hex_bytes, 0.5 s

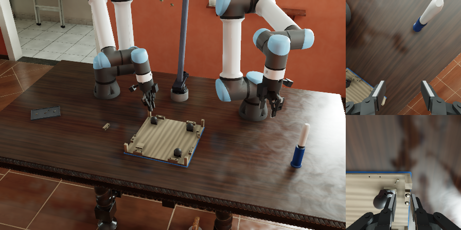R -107 989 1545, 17 98 -6, 31 0 95, 26. L 380 779 1198, 0 100 1, 43 1 -90, 63. Camera 1075, 0 56 83, 100 -1 0

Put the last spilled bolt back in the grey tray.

82A7757E6800800800B0F80180180080080080043F
